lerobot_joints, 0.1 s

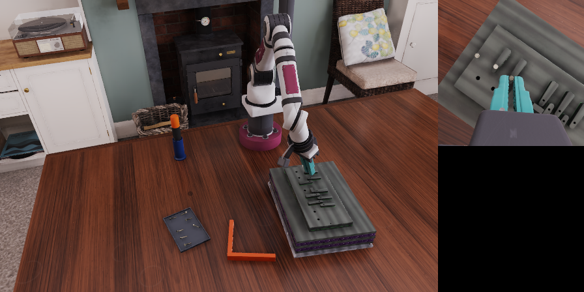R joints 8 35 97 0 75 -154, 376 24 889, -18 35 -92, 92 39 -3, 6. Camera 1127 -416 1604, -79 17 -59, 25 97 -5
{"j1.pos": 8.3, "j2.pos": 35.1, "j3.pos": 97.1, "j4.pos": -0.1, "j5.pos": 74.9, "j6.pos": -154.1, "grip.pos": 8}

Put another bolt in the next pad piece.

{"j1.pos": 8.3, "j2.pos": 35.4, "j3.pos": 97.5, "j4.pos": 0.7, "j5.pos": 73.9, "j6.pos": -154.3, "grip.pos": 0}
